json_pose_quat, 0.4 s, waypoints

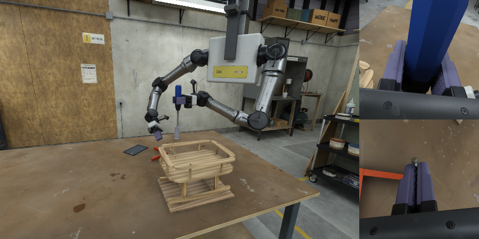R 377 -317 136, 34 66 -67, 83 12 55, 2. L 386 -185 387, 89 -46 -1, -46 -89 -1, 32. Base. Camera 1154 319 519, -82 -51 -25, -54 84 3
{"right": {"position": [0.377, -0.317, 0.136], "rotation": [0.054, -0.524, -0.747, -0.404], "gripper": 0.002}, "left": {"position": [0.386, -0.185, 0.387], "rotation": [0.167, 0.689, -0.172, 0.684], "gripper": 0.032}, "base": [0.000, 0.000, 0.000]}

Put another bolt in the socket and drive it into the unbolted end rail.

{"right": {"position": [0.369, -0.243, 0.163], "rotation": [0.197, -0.624, -0.570, -0.497], "gripper": 0.004}, "left": {"position": [0.386, -0.187, 0.380], "rotation": [0.170, 0.688, -0.174, 0.683], "gripper": 0.020}}
